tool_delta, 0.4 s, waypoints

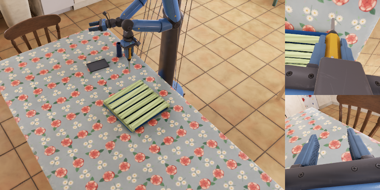R -362 1250 1834, -98 18 -6, -6 1 100, 58. L -58 1209 1466, 3 100 -4, 82 0 58, 29. Base. Camera 1414, 2 74 68, 100 -2 0

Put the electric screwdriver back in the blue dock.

R502495496500501499500 L494500500500501500472 B505468478
